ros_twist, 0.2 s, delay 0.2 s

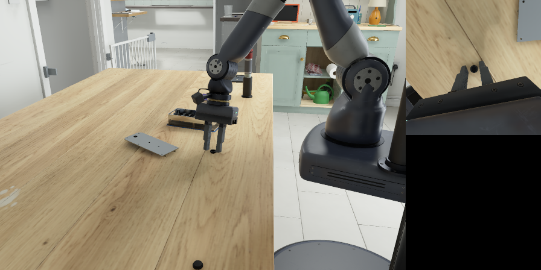R 403 177 19, -1 26 -97, 100 2 0, 27. Base. Camera -5 991 429, 44 -81 -38, -88 -47 0

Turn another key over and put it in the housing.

twist: {linear: {x: 0.001, y: 0.004, z: -0.001}, angular: {x: -0.42, y: 0.01, z: -0.06}}
gripper: {position: 0.027}
cmd_vel: {linear: {x: 0.000, y: 0.000}, angular: {z: 0.00}}
